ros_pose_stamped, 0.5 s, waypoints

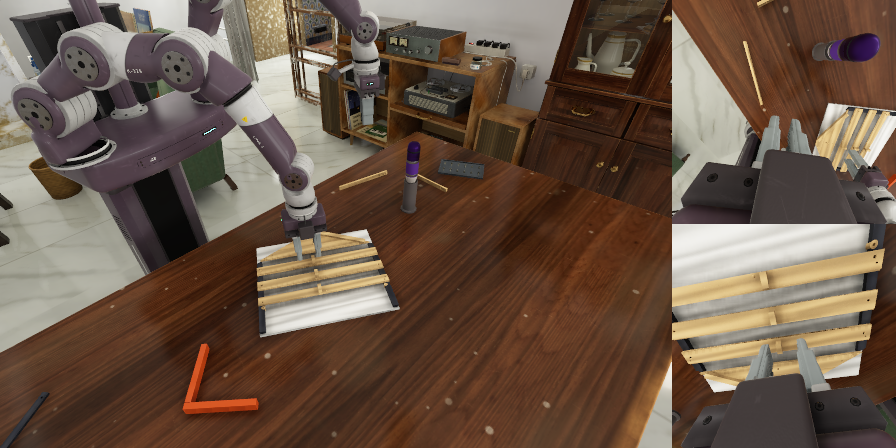R 478 15 827, 1 0 -100, -71 -71 -1, 35. L 446 371 1025, 2 0 -100, 65 -76 1, 15. Base. Camera 903 -468 1423, -45 64 -63, 84 54 -5
right_pose: {position: {x: 0.4781, y: 0.0154, z: 0.8273}, orientation: {x: -0.924, y: 0.382, z: -0.002, w: 0.002}}
right_gripper: {position: 0.0348}
left_pose: {position: {x: 0.4460, y: 0.3707, z: 1.0254}, orientation: {x: 0.939, y: 0.344, z: 0.008, w: 0.003}}
left_gripper: {position: 0.0148}
base: {forward: 0.0000, left: 0.0000, turn_left: 0.000}

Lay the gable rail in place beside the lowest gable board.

right_pose: {position: {x: 0.4766, y: -0.1036, z: 0.8429}, orientation: {x: -0.957, y: 0.290, z: 0.000, w: 0.001}}
left_pose: {position: {x: 0.4465, y: 0.3701, z: 1.0255}, orientation: {x: 0.939, y: 0.345, z: 0.008, w: 0.002}}
base: {forward: -0.0001, left: 0.0000, turn_left: 0.000}
